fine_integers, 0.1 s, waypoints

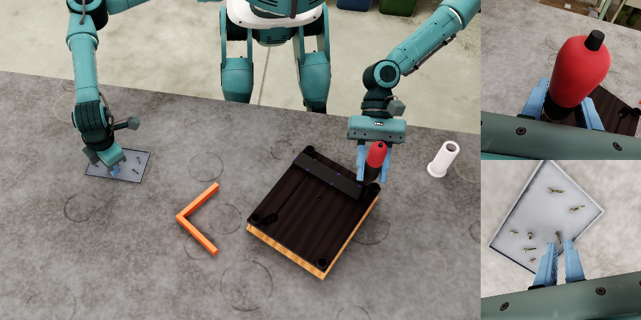R 485 -490 793, -1 1 -100, 79 61 0, 11. L 667 84 964, 84 -18 -51, -22 -97 -2, 35. Base. Camera 1154 -239 1830, -54 6 -84, 10 100 0
48530,-49046,79266,-13892,-28074,-80,1079,66683,8414,96429,26283,-3079,15035,3451,0,0,0

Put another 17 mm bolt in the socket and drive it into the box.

48531,-49013,79387,-13895,-28085,-83,1078,66512,8434,96205,26147,-2933,15068,965,-7,-14,-4
